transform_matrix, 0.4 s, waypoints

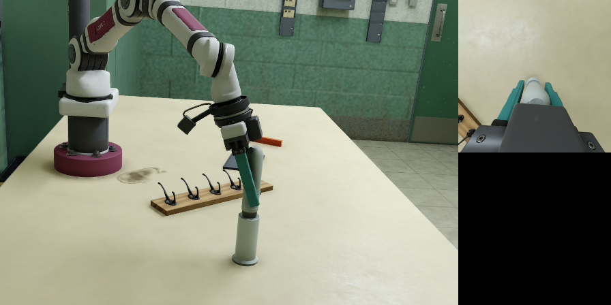R 369 -464 892, 33 -6 -94, -17 -99 0, 42. Camera 238 -1351 1252, 9 95 -31, 99 -7 8
matrix: 0.927 -0.171 0.334 0.369 -0.160 -0.985 -0.060 -0.464 0.340 0.002 -0.941 0.892; gripper: 0.042

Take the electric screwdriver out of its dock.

matrix: 0.927 -0.171 0.334 0.369 -0.160 -0.985 -0.060 -0.464 0.339 0.002 -0.941 0.892; gripper: 0.000
